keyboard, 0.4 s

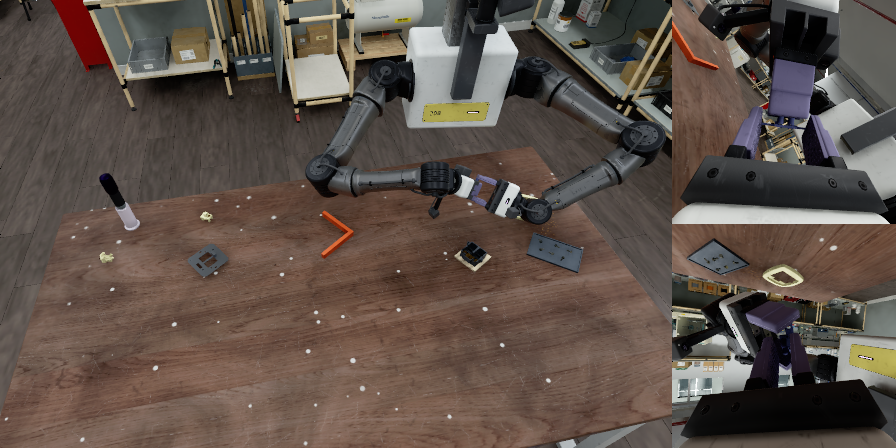R 367 855 882, 75 55 37, -57 24 79, 17. L 386 870 893, -91 -21 35, 37 -79 49, 51. Base. Camera 1824, -2 75 66, 100 2 0

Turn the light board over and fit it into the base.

R> x17 L> z14
